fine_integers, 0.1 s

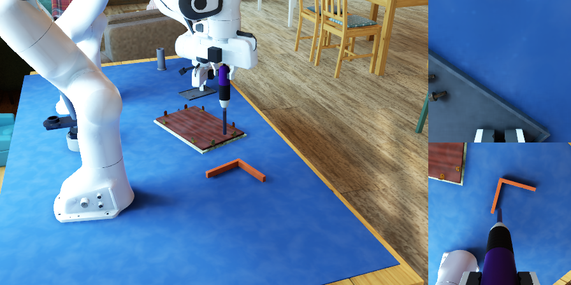R 421 -340 334, -1 0 -100, 55 -83 -1, 31. L 544 351 15, -1 0 -100, 54 84 0, 9. Camera 60 -1442 758, 25 84 -49, 96 -29 -2
42143,-33981,33374,-30041,-9087,125,3139,54447,35149,1508,-8846,-30078,5,896

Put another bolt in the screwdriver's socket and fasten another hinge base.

42140,-33987,33464,-30041,-9087,124,38,54428,35159,1492,-8841,-30079,-6,0
